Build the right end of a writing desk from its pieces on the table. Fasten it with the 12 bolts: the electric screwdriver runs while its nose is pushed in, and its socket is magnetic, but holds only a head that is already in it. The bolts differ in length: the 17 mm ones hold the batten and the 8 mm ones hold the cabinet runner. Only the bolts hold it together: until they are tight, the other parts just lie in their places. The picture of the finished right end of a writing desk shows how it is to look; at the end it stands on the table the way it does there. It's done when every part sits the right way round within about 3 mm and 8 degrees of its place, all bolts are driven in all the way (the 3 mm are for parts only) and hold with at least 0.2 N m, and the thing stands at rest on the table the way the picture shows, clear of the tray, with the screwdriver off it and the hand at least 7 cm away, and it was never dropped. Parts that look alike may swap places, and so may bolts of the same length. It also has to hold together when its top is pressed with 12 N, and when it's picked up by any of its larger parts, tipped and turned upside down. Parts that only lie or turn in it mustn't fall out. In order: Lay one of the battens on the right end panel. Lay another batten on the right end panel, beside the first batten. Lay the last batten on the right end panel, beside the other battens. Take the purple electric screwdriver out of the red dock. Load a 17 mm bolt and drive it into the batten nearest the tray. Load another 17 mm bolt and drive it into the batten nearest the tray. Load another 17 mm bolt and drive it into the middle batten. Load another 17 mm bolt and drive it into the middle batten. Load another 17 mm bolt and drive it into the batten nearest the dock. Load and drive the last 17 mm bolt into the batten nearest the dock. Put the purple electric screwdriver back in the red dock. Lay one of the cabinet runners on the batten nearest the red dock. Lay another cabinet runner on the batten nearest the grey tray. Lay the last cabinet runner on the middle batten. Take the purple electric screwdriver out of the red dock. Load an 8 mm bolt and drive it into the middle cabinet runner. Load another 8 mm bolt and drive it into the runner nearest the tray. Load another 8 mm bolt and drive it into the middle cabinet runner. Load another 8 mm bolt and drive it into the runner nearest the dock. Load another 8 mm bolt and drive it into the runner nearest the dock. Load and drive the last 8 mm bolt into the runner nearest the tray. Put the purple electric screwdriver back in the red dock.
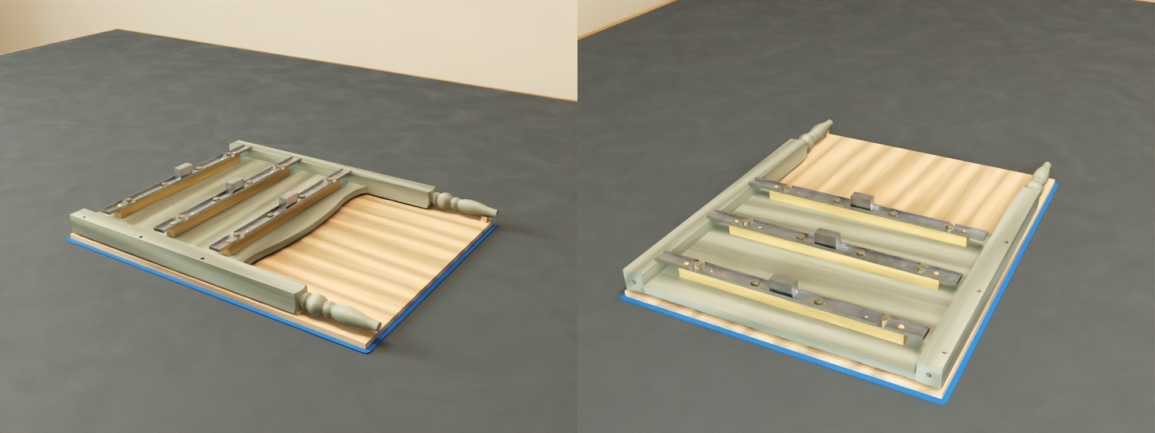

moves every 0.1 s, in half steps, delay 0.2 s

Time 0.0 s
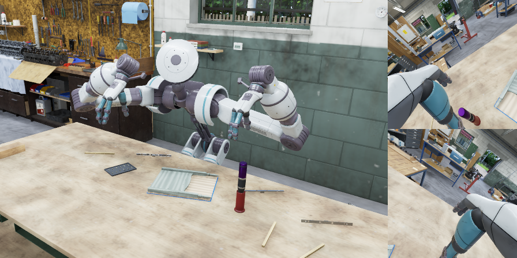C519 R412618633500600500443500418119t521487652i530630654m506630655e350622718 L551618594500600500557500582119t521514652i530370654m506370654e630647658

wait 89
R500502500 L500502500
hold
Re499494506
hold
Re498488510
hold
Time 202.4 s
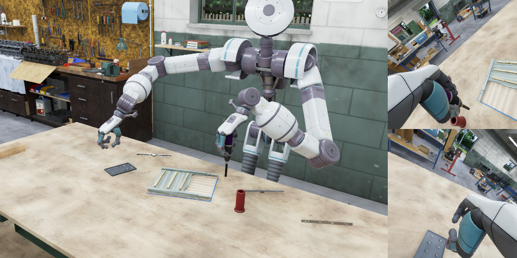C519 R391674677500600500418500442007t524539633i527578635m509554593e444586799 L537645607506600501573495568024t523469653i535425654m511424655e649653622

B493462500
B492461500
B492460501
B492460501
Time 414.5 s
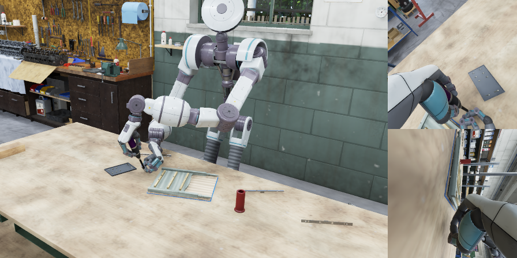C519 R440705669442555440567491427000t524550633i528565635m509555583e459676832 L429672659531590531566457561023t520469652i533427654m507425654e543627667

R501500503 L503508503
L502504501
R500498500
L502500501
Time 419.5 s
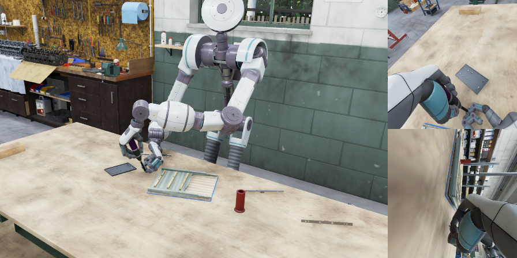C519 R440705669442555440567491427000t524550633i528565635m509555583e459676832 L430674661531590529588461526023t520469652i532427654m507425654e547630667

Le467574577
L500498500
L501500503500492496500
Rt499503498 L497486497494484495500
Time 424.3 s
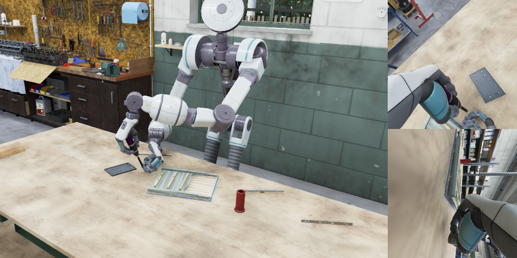C519 R440705669442555440567491427000t524550633i528565635m509555583e459676832 L426667657531590531566456561023t519469652i532427654m507425654e538629671

hold
hold
hold
hold
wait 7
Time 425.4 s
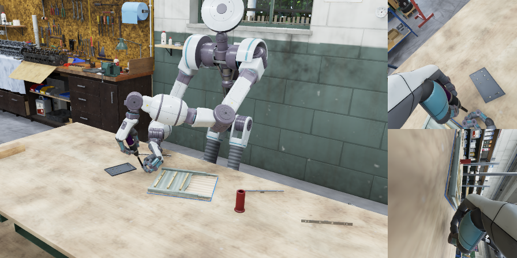C519 R440705669442555440567491427000t524550633i528565635m509555583e459676832 L426667657531590531566456561023t519469652i532427654m507425654e538629671

R502498501 L501494498
R507492508t501499499i500501499m500500503 L503484497e506486487
R510486516499504497500t500496500i499506500m500499506 L511470496499498502500e517474472
R509480524500510491500t500494500i499508500m500501506 L523460493498498504500e532472464
R503480528502516486500m500502504 L541458488496500505500e551478460
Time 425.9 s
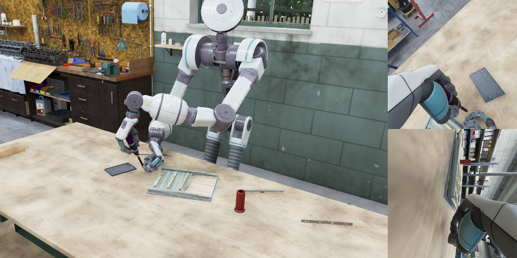C519 R440703671442555440566490426000t524549632i528566635m509555586e461676834 L427664656531590530566457561023t519469652i532427654m507425654e540626668

R489480528502524481500m500500503 L562462480491500509500
R474486528503532475500m500500502 L578472474490500513500
R465492528502538470500e603528476 L590488471486500516500e614522470
R460492526503542469500m500499502e594524466 L594494468485500518500
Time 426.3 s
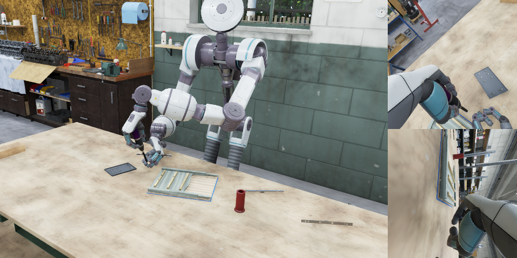C519 R438700677442565451552482416000t524544633i527573635m509555591e473680835 L438657653525594525569465564023t519469652i532427654m507425654e555626660

R458494525503542469500e559514467 L597498469485498518500
R456496524503542469500e523508473 L595502469485498518500
R455498526503542469500e501504478 L592508471486500516500
R454498525503542469500e487500481 L584514474487500514500
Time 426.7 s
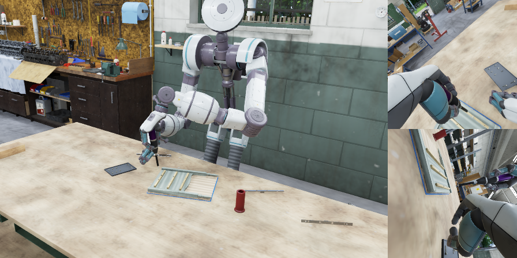C519 R430700683447579469520476405000t524544633i527573635m509554593e485683830 L458657645511599513572483568023t519469652i532427654m507425654e582630657

R454498525504542467500e475496482 L572516478488500512500
R452498524504542467500e466494483 L554520483492500507500
R451500526503540469500e474496480 L531522490497500503500
R453504527503540469500e473496481 L513516495
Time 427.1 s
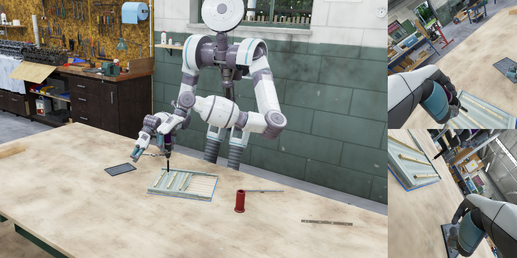C519 R422700689459590483489477403000t524544633i527573635m509554593e482683827 L472660641503600505573495569023t519469652i532427654m507425654e600632658

R453504527504540467500e478496475 L503506497500500500500
R452502529503540469500e480496471
R455502528503538469500e470492480
R457506527503534473500e471494481
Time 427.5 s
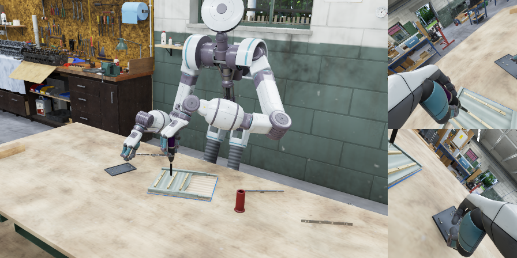C519 R411701696482598495453487413000t524544633i527573635m509554593e476682822 L475663640502600504573496569023t519469652i532427654m507425654e606633659

R461512522504528477500
R475520517503520484500
R482518511501512492500
R490514507
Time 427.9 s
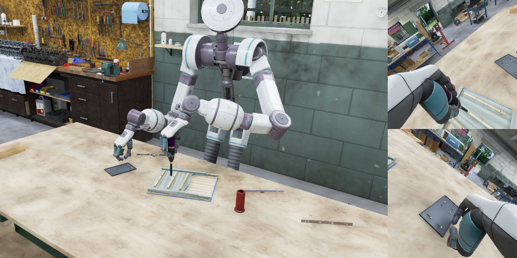C519 R404704700499600499435499424000t524544633i527573635m509554593e472681818 L475663640502600504573496569023t519469652i532427654m507425654e606633659

R497508503 L502498501
hold
hold
hold
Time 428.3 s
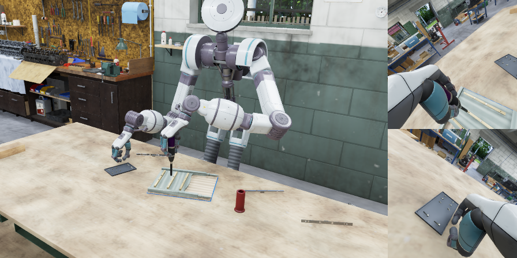C519 R403706701500600500433499426000t524544633i527573635m509554593e473682818 L475663640502600504573496569023t519469652i532427654m507425654e606633659

hold
hold
Li498516494
hold
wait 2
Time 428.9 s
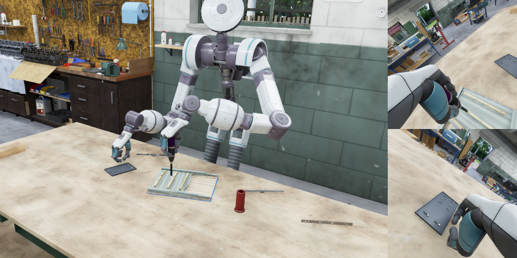C519 R403706701499600500433499425000t524544633i527573635m509554593e473682818 L475663640502600504573496569023t519469652i532427654m507425654e606633659

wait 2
L500498500
L500500500
L500504500
L500508500
L498510499
L500506500
